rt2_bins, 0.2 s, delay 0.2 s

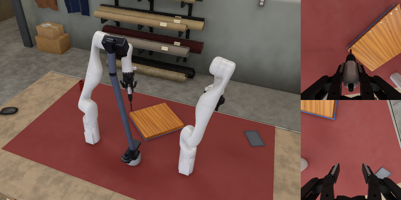R 419 -400 981, 0 1 -100, 87 -49 0, 56. L 427 220 967, -19 -17 -97, 9 -98 15, 29. Camera -997 -499 2074, 74 29 -60, 37 -93 1

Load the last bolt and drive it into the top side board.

0 128 128 128 128 128 128 89 121 122 129 136 118 128 211
